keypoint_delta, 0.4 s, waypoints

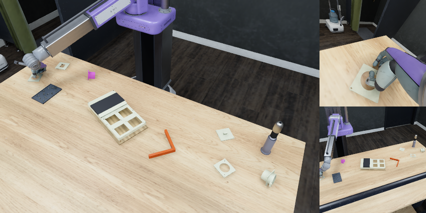R -778 1018 1293, -28 96 1, 2 0 100, 4, tips 18 32 104, 18 64 105, 6 37 87, -8 32 78, -18 32 70. Base. Camera 1021, 1 71 71, 100 -1 0

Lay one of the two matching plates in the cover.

R500505500500500495500500504t500500500i500500500m500500499r500500500l500500500
